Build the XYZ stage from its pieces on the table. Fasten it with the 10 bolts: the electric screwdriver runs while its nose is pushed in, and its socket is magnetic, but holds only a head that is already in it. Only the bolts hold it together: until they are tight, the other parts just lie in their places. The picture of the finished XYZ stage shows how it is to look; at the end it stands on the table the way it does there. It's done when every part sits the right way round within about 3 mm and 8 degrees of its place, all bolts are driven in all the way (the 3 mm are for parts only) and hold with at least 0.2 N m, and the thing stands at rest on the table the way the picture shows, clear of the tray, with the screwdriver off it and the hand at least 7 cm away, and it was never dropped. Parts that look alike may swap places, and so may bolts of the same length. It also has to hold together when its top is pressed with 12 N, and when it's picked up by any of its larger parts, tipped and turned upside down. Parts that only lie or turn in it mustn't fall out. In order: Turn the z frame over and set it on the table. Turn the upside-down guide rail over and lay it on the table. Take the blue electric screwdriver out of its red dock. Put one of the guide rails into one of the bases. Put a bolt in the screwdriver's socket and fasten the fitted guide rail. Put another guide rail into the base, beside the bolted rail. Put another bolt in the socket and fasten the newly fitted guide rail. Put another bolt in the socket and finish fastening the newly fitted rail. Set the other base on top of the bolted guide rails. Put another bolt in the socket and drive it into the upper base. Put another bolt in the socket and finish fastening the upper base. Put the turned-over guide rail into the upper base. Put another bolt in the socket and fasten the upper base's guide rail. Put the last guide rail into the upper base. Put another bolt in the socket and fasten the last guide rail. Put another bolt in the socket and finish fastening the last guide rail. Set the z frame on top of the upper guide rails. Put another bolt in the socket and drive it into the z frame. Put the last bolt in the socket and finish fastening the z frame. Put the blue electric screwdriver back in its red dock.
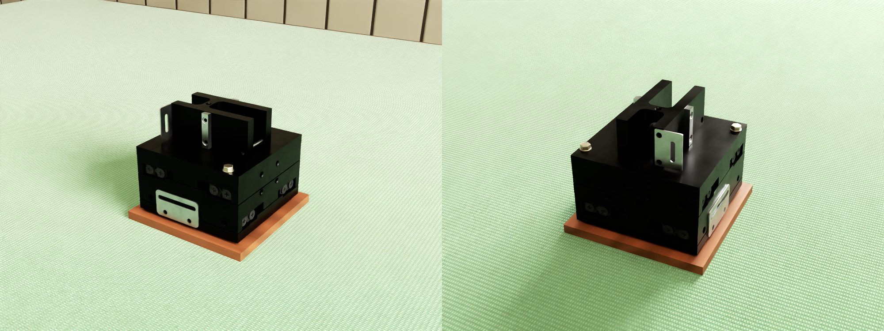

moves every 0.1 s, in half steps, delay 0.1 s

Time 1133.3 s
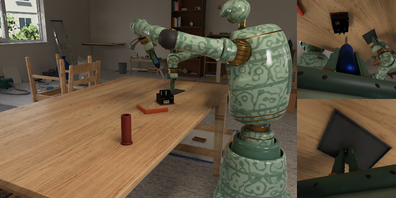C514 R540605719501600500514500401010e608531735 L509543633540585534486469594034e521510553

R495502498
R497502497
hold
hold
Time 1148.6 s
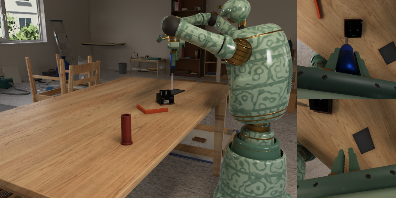C514 R542547684501600500437500577011e605483718 L533550636499600501493499600034e525496564

L502504499498500501500
L502500499
hold
hold
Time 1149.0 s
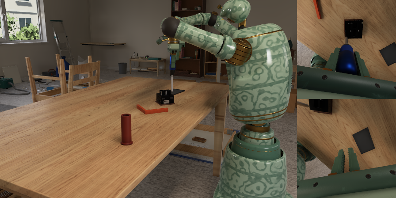C514 R542547684500600500437500577011e605483718 L533552636499600500493500600034e525497565

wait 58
L501500497
L501502497
L501502497
L501502497
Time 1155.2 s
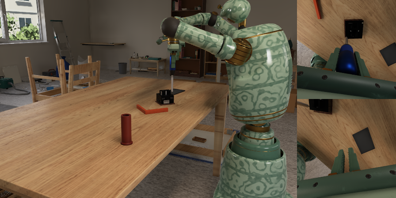C514 R542547684500600500437500577011e605483718 L532552636499600500493500600034e524498564

L501504497
hold
L500502500
L500504500
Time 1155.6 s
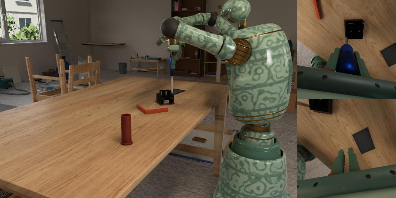C514 R542547684500600500437500577011e605483718 L532554636499600500493500600034e524498564

L502504499
L502498499
hold
hold
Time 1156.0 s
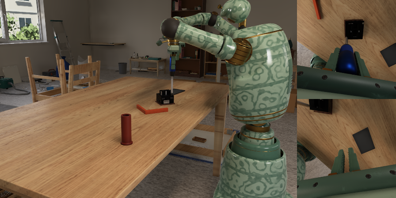C514 R542547684500600500437500577011e605483718 L532554636499600500493500600034e524498564

hold
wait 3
L502498499
L504498501
hold
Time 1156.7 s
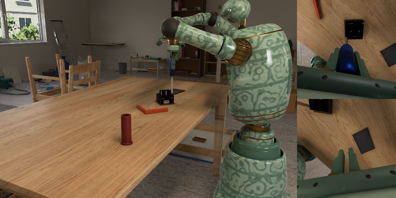C514 R542547684500600500437500577011e605483718 L532554636499600500493500600034e524498564

L503498501
L498498501
L498498501
L497498499
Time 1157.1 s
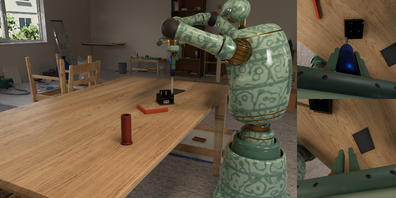C514 R542547684500600500437500577011e605483718 L532554636499600500493500600034e524499564

L499500498
L499500496
L501500496
hold
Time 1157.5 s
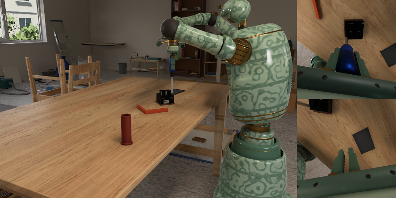C514 R542547684500600500437500577011e605483718 L532555636500600500493500600034e524499564

L503500497
L504500499
L504500499
hold
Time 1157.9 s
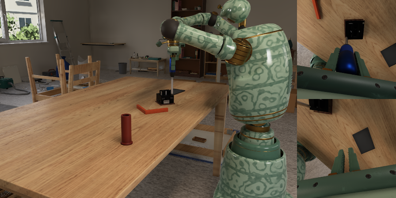C514 R542547684500600500437500577011e605483718 L532555636500600501493499600034e524499564

L500498500
L500498500
hold
hold
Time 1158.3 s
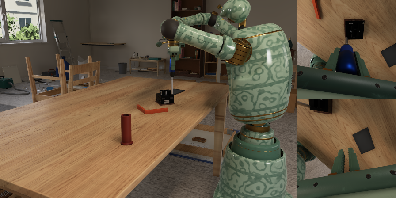C514 R542547684500600500437500577011e605483718 L532555636500600500493500600034e524499564

hold
hold
L502502499
L502506499
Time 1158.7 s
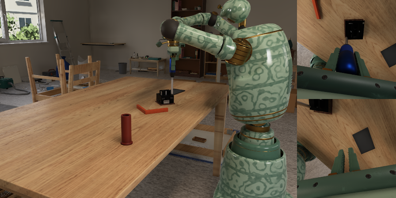C514 R542547684500600500437500577011e605483718 L532556636500600500493500600034e524500564

L500510500
L499512498
L499514498
L499512498
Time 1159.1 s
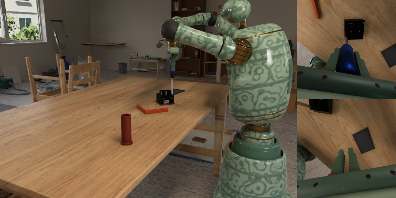C514 R542547684500600500437500577011e605483718 L533557636500600501493499600034e523500564

L500512500
hold
L499514498
L499516498
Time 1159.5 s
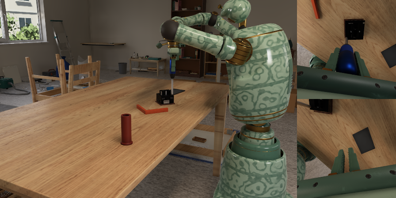C514 R542547684500600500437500577011e605483718 L533557636499600500493500600034e523501564

hold
hold
hold
L499514498
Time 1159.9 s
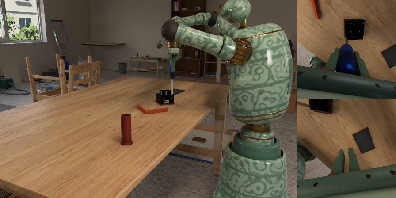C514 R542547684500600500437500577011e605483718 L533558636499600500493500600034e523501564

hold
L499514498
L499516498
hold
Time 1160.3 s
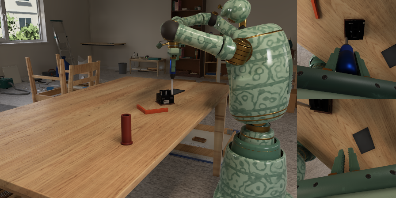C514 R542547684500600500437500577011e605483718 L533558636499600501493499600034e523501564

hold
hold
hold
hold
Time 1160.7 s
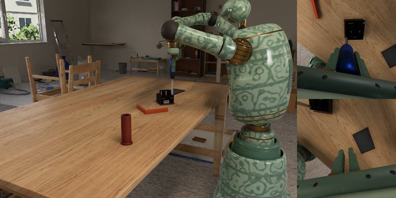C514 R542547684500600500437500577011e605483718 L533558636499600501493499600034e523501564

L499516498
hold
hold
hold
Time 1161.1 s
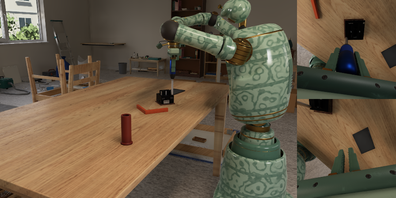C514 R542547684500600500437500577011e605483718 L533558636499600501492499600034e523501564

hold
L499516498
hold
hold
